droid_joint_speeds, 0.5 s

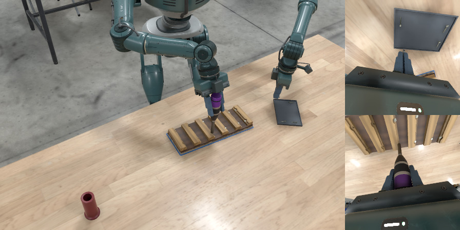R joints 79 12 -79 71 -118 76 -141, 609 -3 148, 38 14 -91, -33 94 0, 36. L joints 97 54 -120 92 -82 63 99, 478 305 51, 0 -8 -100, 90 -44 4, 2. Torso joints 355. Base. Camera 1403 -338 949, -70 16 -70, 22 98 1

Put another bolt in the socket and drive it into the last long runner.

[0.00, 0.00, 0.00, 0.00, 0.00, 0.00, 0.00, 1.00, -0.31, 0.00, 0.40, -0.08, 0.51, -0.13, -1.59, 0.96, 0.000, 0.000, 0.000, 0.000]
